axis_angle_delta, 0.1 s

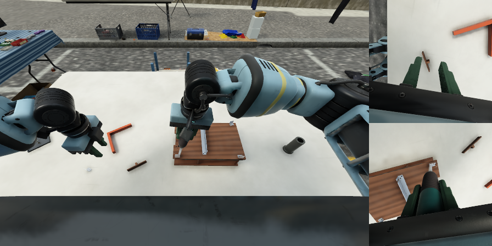R 394 -2 242, 1 16 -99, 0 99 16, 32. L 375 301 183, 0 0 -100, 100 0 0, 33. Base. Camera 155 0 611, 62 0 -78, 0 -100 0

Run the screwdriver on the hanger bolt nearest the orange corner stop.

right position: -0.1 0.1 -0.2; gripper: 0.0
left position: 0.0 0.0 0.0
base: 0.0 0.0 0.0
